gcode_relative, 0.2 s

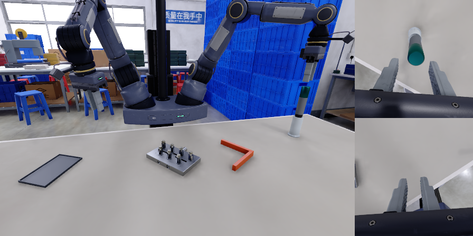R 387 -297 174, -14 11 -98, -61 -79 0, 20. L 440 524 256, 1 0 -100, 50 -86 0, 46. Base. Camera 1046 -164 369, -91 22 -36, 23 97 0

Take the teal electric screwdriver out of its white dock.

T1 G91 G1 X-21.9 Y-38.8 Z-0.6 A-2.6 B-3.4 C2.9 S19.6
